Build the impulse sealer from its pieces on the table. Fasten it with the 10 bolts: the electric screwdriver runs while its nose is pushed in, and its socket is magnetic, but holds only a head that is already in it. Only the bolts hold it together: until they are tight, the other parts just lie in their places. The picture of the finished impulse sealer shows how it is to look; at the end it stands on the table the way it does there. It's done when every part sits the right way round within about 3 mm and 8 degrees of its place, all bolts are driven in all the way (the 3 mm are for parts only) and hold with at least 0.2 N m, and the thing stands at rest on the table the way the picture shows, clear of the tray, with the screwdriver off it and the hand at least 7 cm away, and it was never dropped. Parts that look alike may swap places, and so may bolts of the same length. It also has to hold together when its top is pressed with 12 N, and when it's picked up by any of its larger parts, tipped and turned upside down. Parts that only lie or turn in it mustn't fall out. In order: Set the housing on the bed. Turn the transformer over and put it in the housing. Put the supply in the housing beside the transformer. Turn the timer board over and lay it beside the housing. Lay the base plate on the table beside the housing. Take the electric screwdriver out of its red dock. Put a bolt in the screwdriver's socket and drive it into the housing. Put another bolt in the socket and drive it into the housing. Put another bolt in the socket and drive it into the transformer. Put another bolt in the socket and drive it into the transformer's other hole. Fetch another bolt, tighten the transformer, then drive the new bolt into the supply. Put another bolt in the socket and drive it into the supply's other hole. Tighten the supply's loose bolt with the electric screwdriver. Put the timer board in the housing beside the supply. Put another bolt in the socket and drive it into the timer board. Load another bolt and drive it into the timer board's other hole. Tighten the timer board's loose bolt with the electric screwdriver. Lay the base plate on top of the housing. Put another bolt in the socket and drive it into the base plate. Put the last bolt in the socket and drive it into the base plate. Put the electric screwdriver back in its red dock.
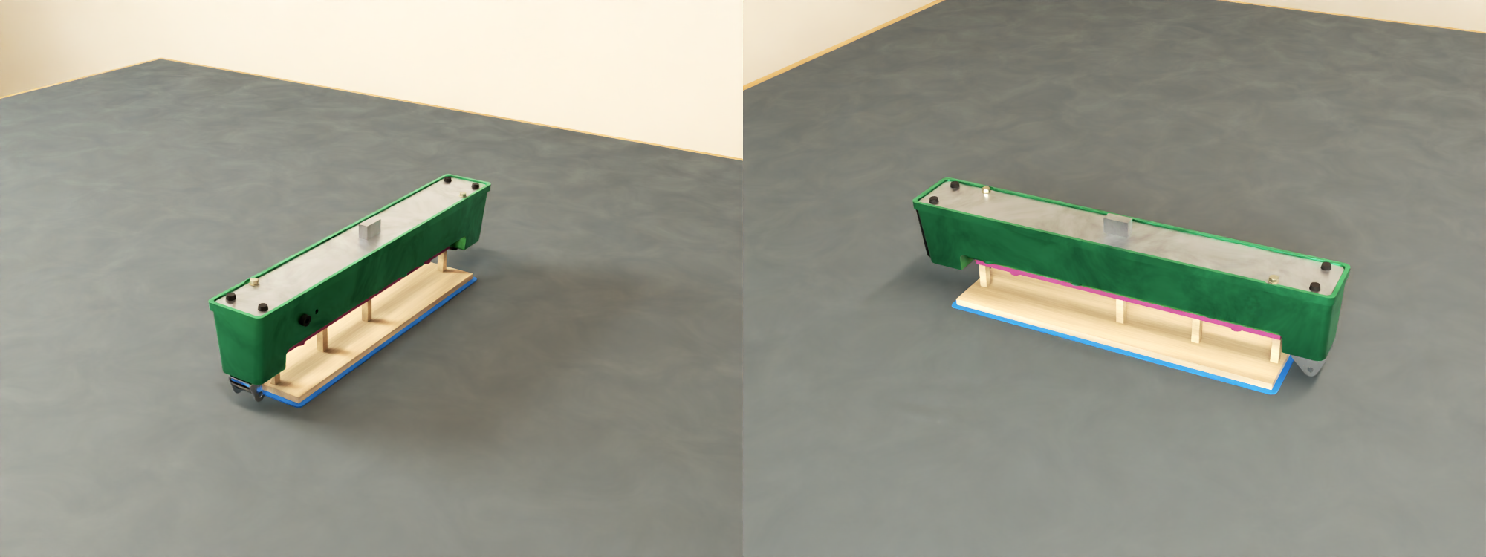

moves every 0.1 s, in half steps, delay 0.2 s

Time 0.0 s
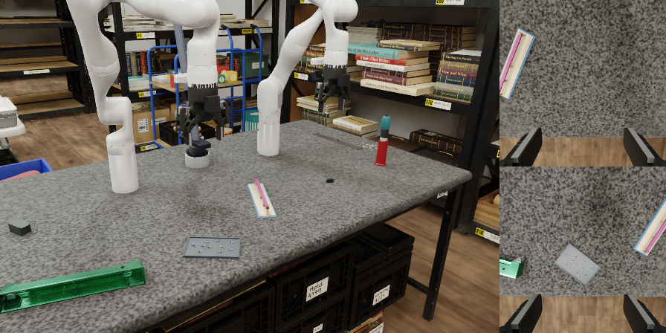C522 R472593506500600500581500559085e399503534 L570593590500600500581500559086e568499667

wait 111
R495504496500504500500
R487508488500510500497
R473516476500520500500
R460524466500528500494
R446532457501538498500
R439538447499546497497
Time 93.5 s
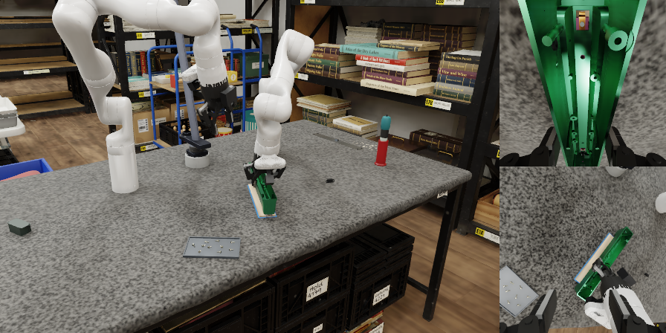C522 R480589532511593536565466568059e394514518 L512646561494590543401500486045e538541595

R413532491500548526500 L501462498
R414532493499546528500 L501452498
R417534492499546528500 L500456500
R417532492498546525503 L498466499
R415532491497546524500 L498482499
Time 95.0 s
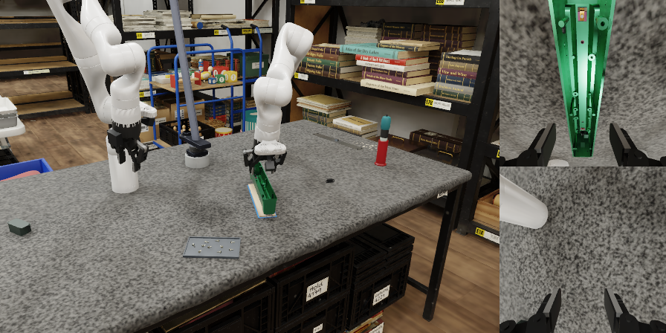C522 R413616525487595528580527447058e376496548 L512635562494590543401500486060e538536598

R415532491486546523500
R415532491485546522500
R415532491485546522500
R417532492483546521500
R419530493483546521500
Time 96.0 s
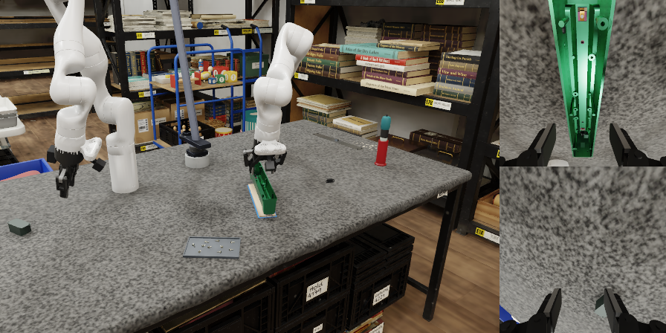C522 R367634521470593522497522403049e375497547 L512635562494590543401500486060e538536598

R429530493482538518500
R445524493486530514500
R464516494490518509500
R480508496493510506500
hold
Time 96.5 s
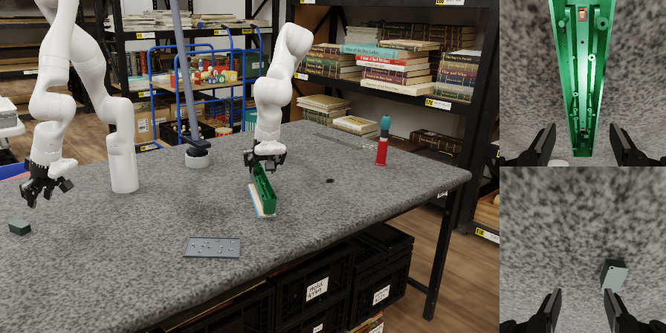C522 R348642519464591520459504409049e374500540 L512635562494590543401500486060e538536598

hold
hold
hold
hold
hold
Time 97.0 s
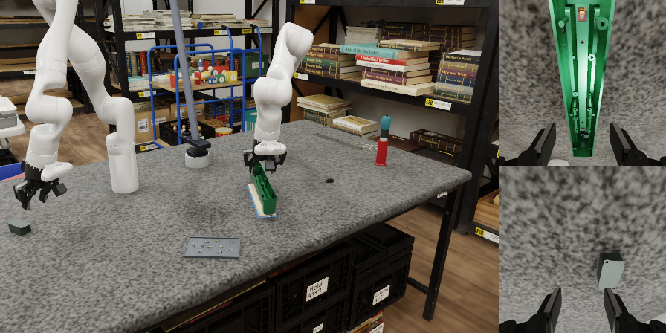C522 R345643519462591519455500411049e374501539 L512635562494590543401500486060e537536598

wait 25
R499500497
R494504493
R490510487500502500500
R482516475500504500500
R475522466500504500500
R472528469500504500500
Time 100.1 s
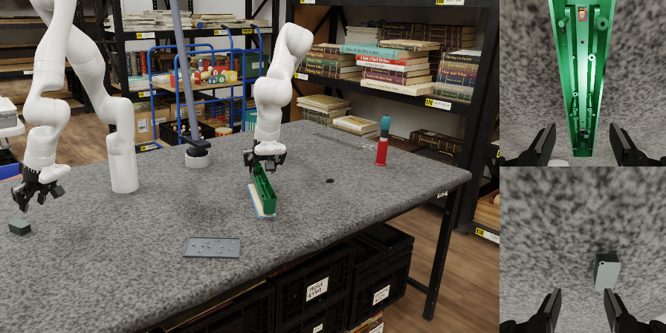C522 R344645517462591519454500411049e373502537 L512635562494590543401500486060e537536598

R473532476500504500500
R477534486
R484536498e483524474
R488532504
R491524507
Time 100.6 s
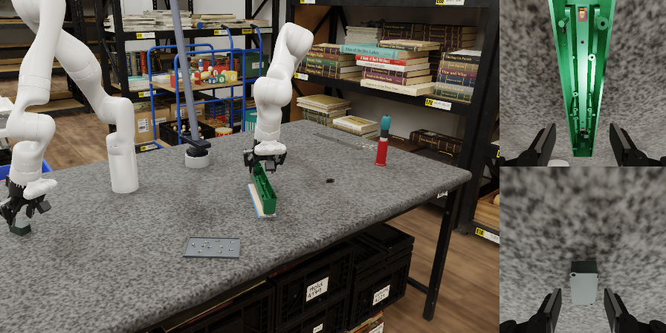C522 R337653510463591521452500412049e369509528 L512635562494590543401500486060e537536598

R491516505
R496510500
hold
hold
hold
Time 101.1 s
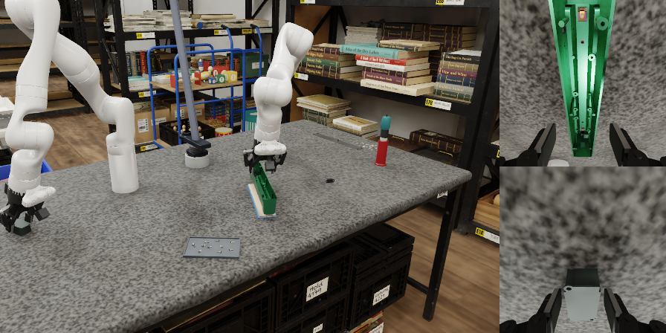C522 R335658511463591520452500412049e366512524 L512635562494590543401500486060e538536598

R499500502500500500460
R499500502500502500460
R500500500500502500460
R500500500500500500460
R500502500500500500490
R500500500500500500490
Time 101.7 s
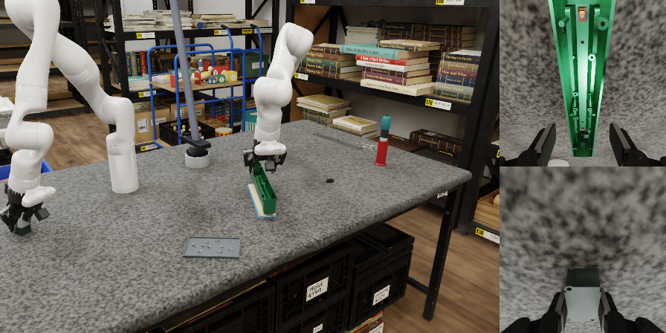C522 R335658511463591521451500413031e366513524 L512635562494590543401500486060e538536598

R500500500500500500490
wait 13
R500490500
R502476501
R517460505502500496500
R537454511505500489500
R563460515510502480500
R586470522515504474500
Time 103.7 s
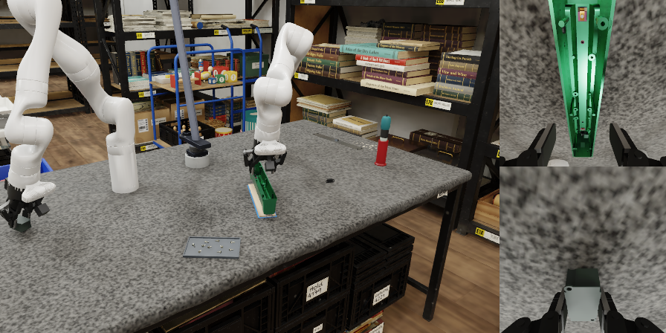C522 R337653512464591521451501413031e367509528 L512635562494590543401500486060e538536598

R602474526517504470500
R603476527515502467500
R603476527516502466500
R603476527516504466500
R603476527515504467500
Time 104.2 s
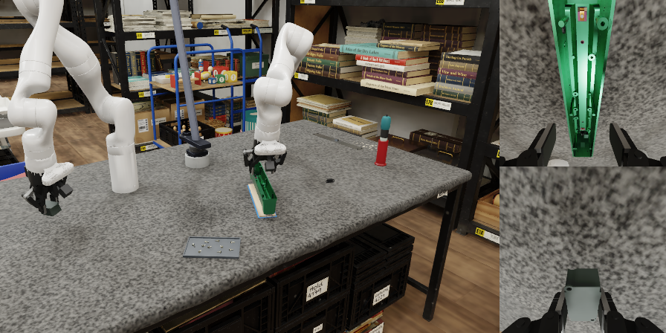C522 R359645518485594531453520414031e364505536 L512635562494590543401500486060e537536598

R603476527517504468500
R603476527518504466500e473516487
R603474527518504466500
R601474528516504466500 L500496500499498502500
R603476529516504466500 L500492500500494506500
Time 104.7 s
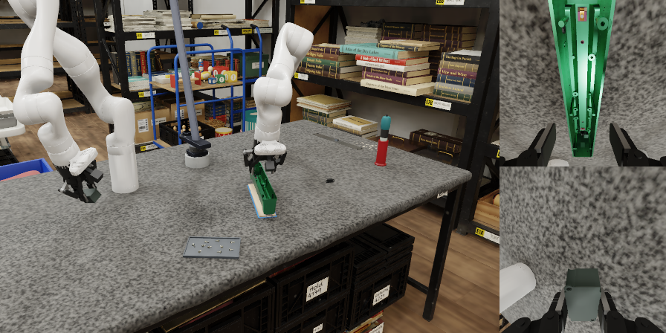C522 R386638525512589544460545420031e360506536 L512635562494590543401500486060e537536598

R603474527515504467500 L503486499500484511500
R603474527517502468500 L504480500502476516500
R603472527517502468500 L503472499502468522500
R603474527516504466500 L502466501501462524500
R603474529516504466500e474546457 L504464502502460527500
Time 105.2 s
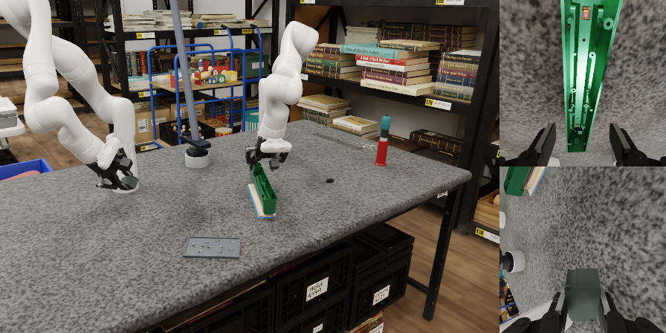C522 R412631532536575555474565428031e356511531 L512633562483589543403493476060e543535600

R603472529515504467500 L504464500501460529504e580488541
R603472527515504467500 L505464498501460529500
R603472527515504467500 L504464500501458529500
R602474526517504468500 L503462499501458529496
R602472526515504467500 L504462500503458529500
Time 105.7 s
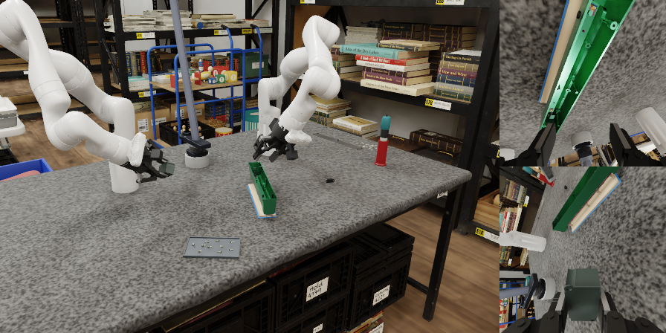C522 R439624539556554563493579439031e353522519 L513624562450581532422473444065e561531609

R602472526515504467500 L503462499503460529500
R601472528515504467500 L505464498501460529500
R600472525517504468500 L505462498499460528500
R600472525517504468500 L507462499501458529500
R601472524515504467500 L507462499501458529500
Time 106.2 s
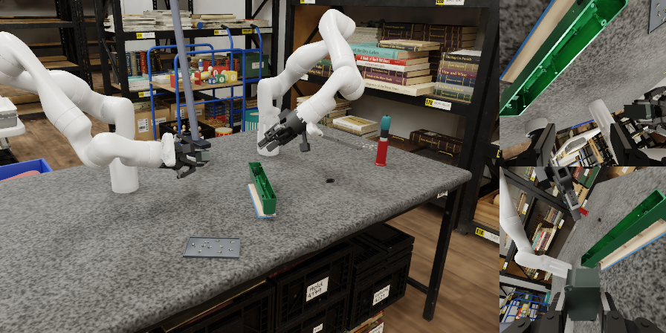C522 R466617546569526567516585450031e354543502 L514614561424564509456459420062e577526624

R602472526515504467500 L509464499501460529500
R592474524514504471500 L506468500500464526500
R580476522514504476500 L506472500502468522500
R557484514511504483500 L504478500500476517500
R537490511507502488500 L504486500500484511500
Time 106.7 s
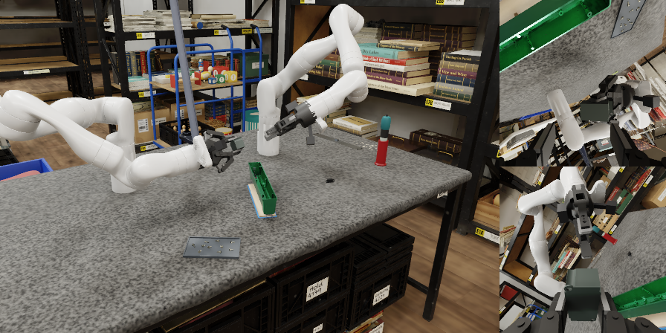C522 R492610552573497568539583461031e365574487 L515604561412544480498454411062e588523640

R520496504
L500498500
hold
hold
hold
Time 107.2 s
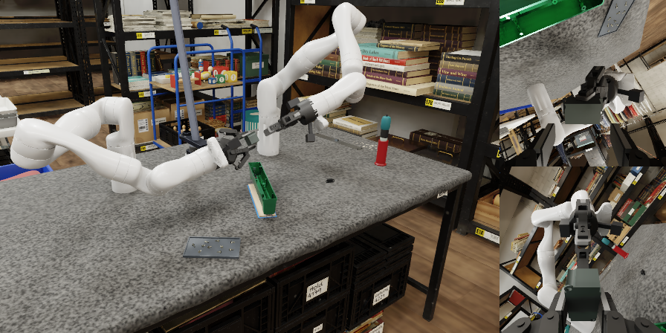C522 R501607555574486566547581465031e372587484 L516601561412537469513455412062e591522646

hold
hold
hold
hold
R500498500
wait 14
L496502498
L483508493
L470514488499500502500
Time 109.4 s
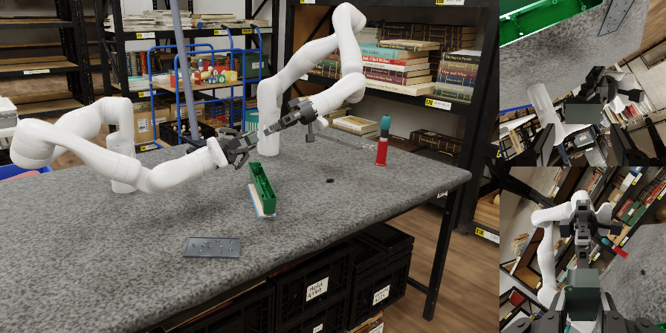C522 R501607555574486566547581465031e372587484 L516601561412536469513455412062e591522646

L464516488
L467514486
L468512489
L475510492
L485506494
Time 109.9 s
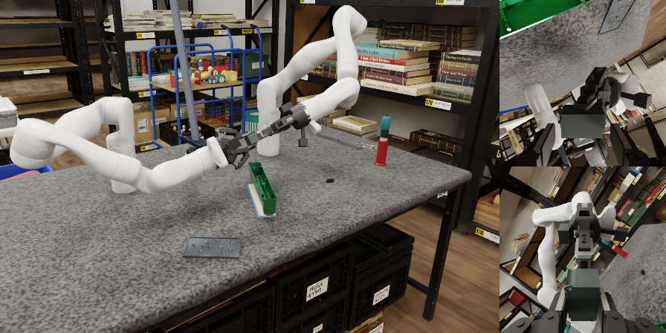C522 R501607555574486566547581465031e372587484 L509604558412536469513455412062e590524642

L489504495
L496502498
hold
L502500501498500499460
L500500500498500499460
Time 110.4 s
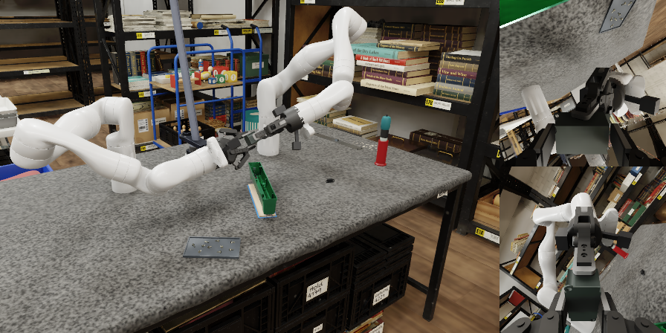C522 R501607555574486566547581465031e372587484 L505606556412536469513455412062e590526639

L500500500500500500460
L500500500500500500460
L500500500500500500490
L500500500500500500490
L500500500500500500490
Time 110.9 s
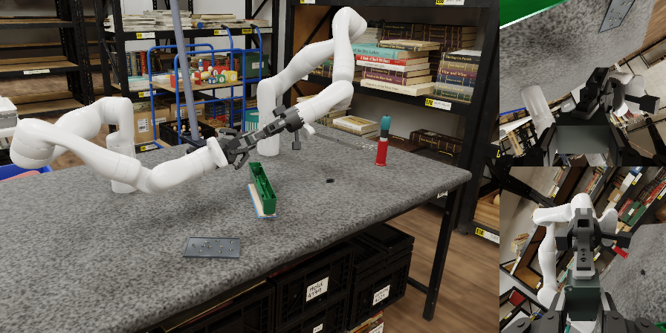C522 R501607555574486566547581465031e372587484 L505606556412536468513454412052e590525639

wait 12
R500500500500500500508
hold
R500500500500500500517
R493502495
R484504487
R465508469
R448510453
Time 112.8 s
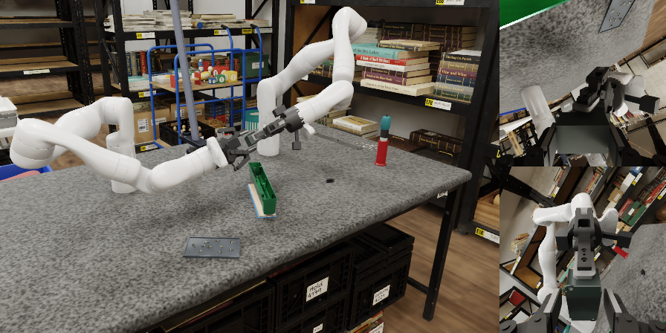C522 R500607555574486566547581465048e372587484 L505606556412536468513454412052e590525639

R441510444 L500502500503498497500
R447510450 L503506499505498493500
R460506464 L503514499508496486500
R475506477 L505524498512494477500
R487502488 L504532500517492468500
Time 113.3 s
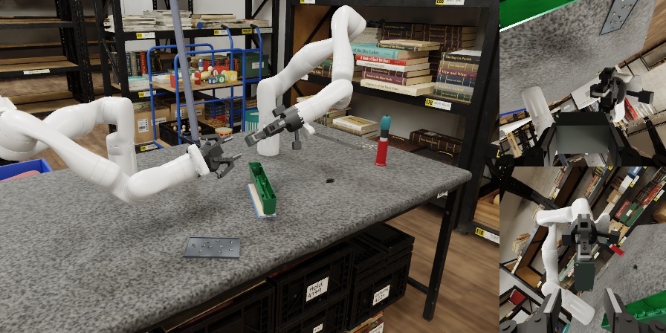C522 R488610543574486566546582465048e360583487 L505606556413538468513455411052e588524639

L510538497520490461500
L510540497522490457500
L510540497523490455500e378446483
R500500500 L512538498524490456500e368454479
L512536498523490460500e367466476
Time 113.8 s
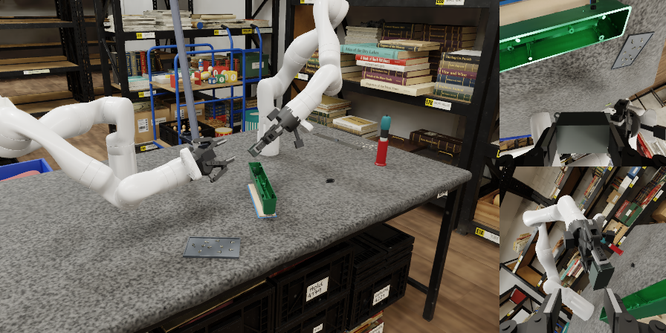C522 R484610540574486566546581465048e357582488 L507616556430566471508467406052e569511638

L510534497521490459500e372480474
L509536499521490459500e375490473
L509536499521492459500e377502469
L511536500521492459500e376514465
L510536497521490459500e380526462
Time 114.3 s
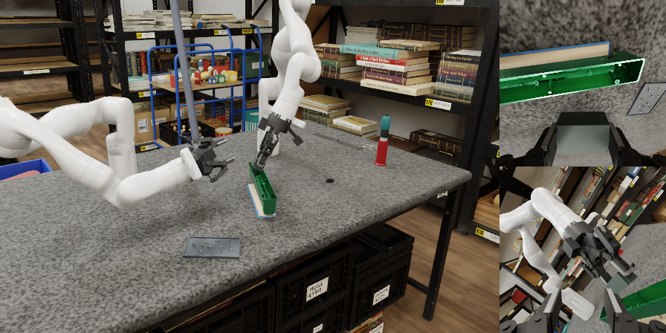C522 R484610540574486566547581465048e358582488 L510626556461590482508484402052e537504631

L508534497520492463500
L507530499517494468500
L506522500512496477500
L504514502506496485500
hold
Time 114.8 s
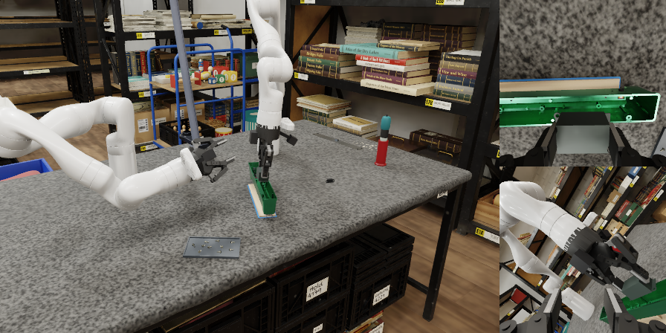C522 R484610540574486566547581465048e358582488 L513634555494600497513498401052e511510622

hold
hold
hold
hold
hold
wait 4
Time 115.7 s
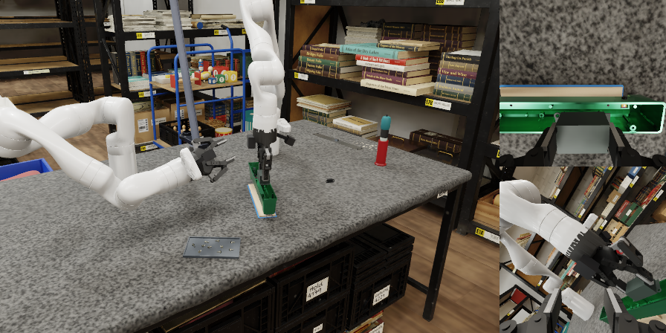C522 R484610540574486566546581465048e358582488 L513636555500600500514500401052e507512620

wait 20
L500506500
L502516501
L503528503
L502534501498500499500
L500534500
L500532500
L500524500
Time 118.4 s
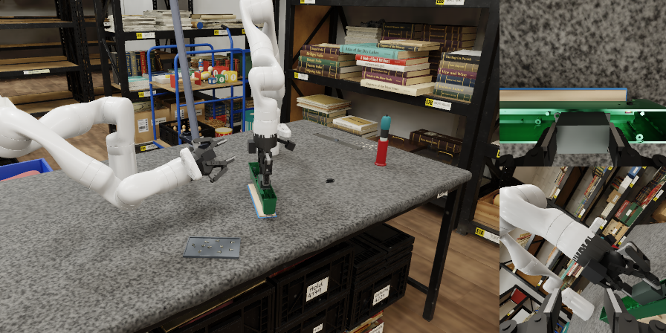C522 R484610540574486566546581465048e358582488 L513641555500600499514499401052e506513618

L498514499
L498508499
L500506500
L500504500
L500504500
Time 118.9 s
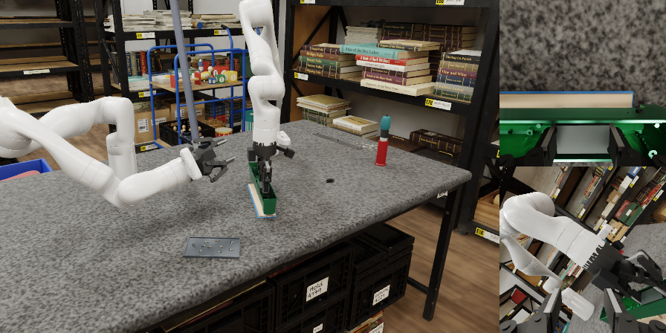C522 R484610540574486566546581465048e358582488 L513647555500600499514499401052e506516616

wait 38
L500504500500500500514
L500504500500500500505
hold
hold
hold
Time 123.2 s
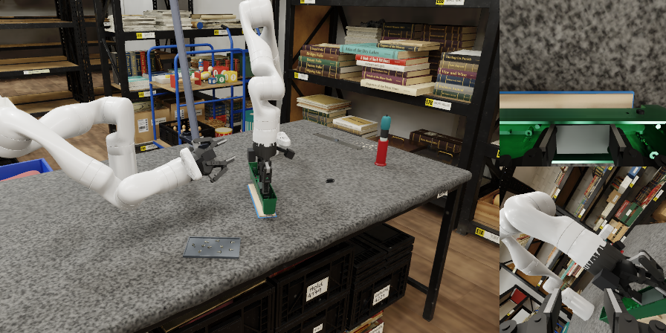C522 R484610540574486566546581465048e358582488 L513647555500600500514500401064e506516615

hold
L500492500498500499505
L502472501
L502450501500502500500
L506444502500504500500
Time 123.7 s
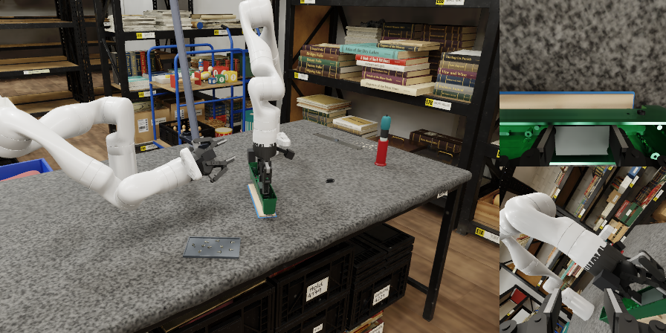C522 R484610540574486566546581465048e358582488 L513647556500600499514499401059e506516616

L513452512500512500500
L528470527502524501500
L544488540502536501496
L556504549500546500500e561476525
L561512553500552500495e580476526
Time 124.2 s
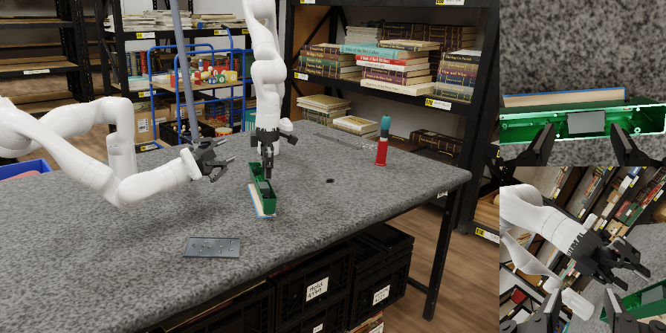C522 R484610540574486566546581465048e358582488 L516635558500600499505499400062e509509623

L564514556500554500500e586480527
L564512556500554500500e587484529
L564512554500552500500e587488531
L564510554500552500496e586490533
L564512556502552501500e585494535
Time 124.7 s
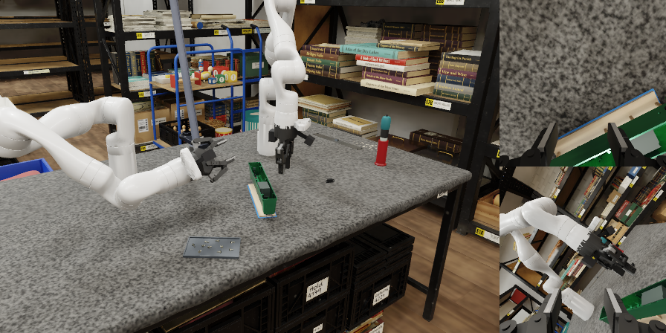C522 R484610540574486566546581465048e357582488 L532638572500600499459499409056e529503630

L562512555500552500500e584498538
L564514556500552500500e583500540
L564514556500554500496e583504545
L563516558502552501500e585510545
L560516555500550500500e580512548
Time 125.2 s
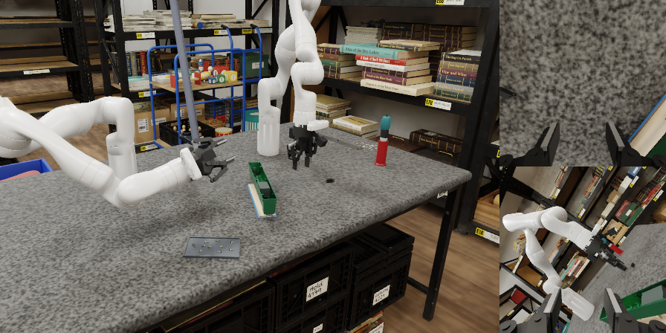C522 R484610540574486566546581465048e357582488 L549641587500600499420499439052e551502640

L556514549500544500500
L546510540500536500500
L532506528502526501500
L517504516502514501503
L507500505500506500500
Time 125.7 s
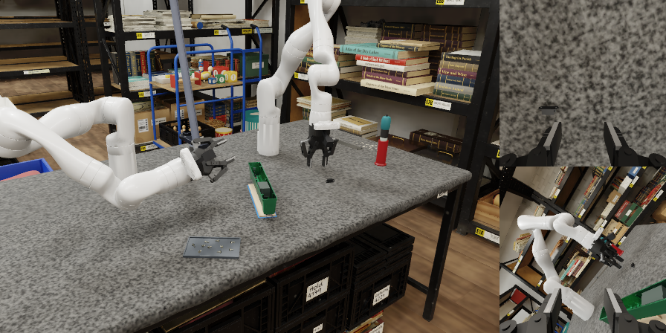C522 R484610540574486566546581465048e357582488 L564644600500600500402500479049e569504651

hold
L502500501501500498495
hold
hold
hold
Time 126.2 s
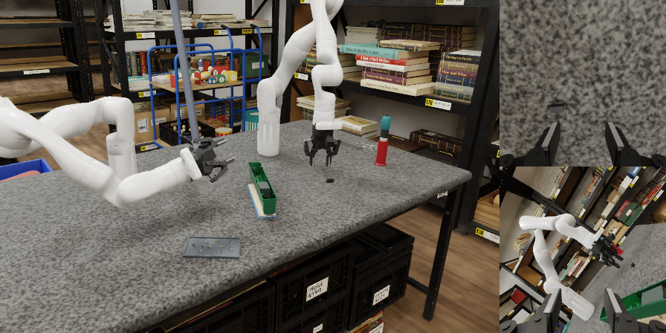C522 R484610540574486566546581465048e358582488 L566645602500600500401500486051e571504653

hold
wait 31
L502500501
L508504501500498500500
L519512501500494500500
L534520501500492500500
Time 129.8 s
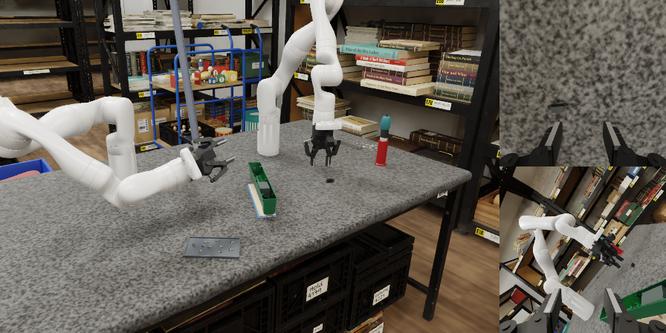C522 R484610540574486566546581465048e358582488 L567645602500600500401500486047e570504653

L542526502500492500500
L540532503500492500500
L529536503500494500500
L517538500500496500500
L505536498
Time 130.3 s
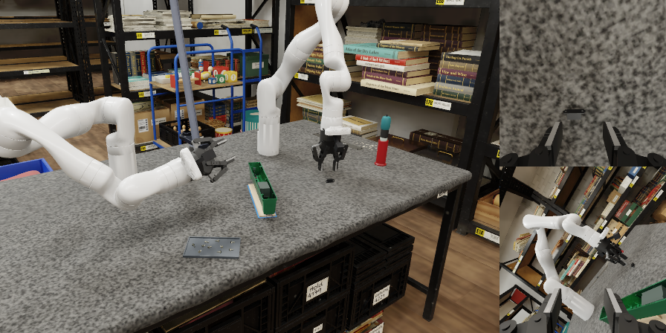C522 R484610540574486566546581465048e357582488 L575650603500600501402500480047e576508651

L500534500
L500526500
L499518502
L500508500
L500504500
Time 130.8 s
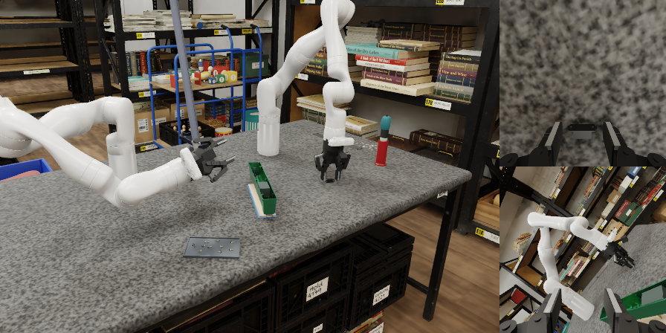C522 R484610540574486566546581465048e358582488 L577660603499600501403500478047e580513645

hold
hold
L500500500500500500460
L500500500500500500460
L500500500500500500460
